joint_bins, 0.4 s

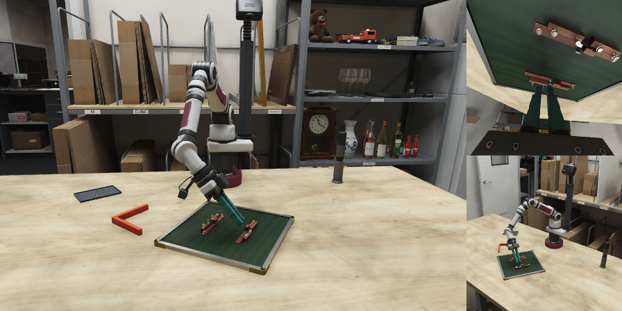R joints 19 52 91 38 61 -150, 472 1 816, 21 61 -77, -96 29 -3, 11. Camera 1264 -126 1212, -96 13 -25, 13 99 2

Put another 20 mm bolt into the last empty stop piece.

161 121 135 112 147 184 35
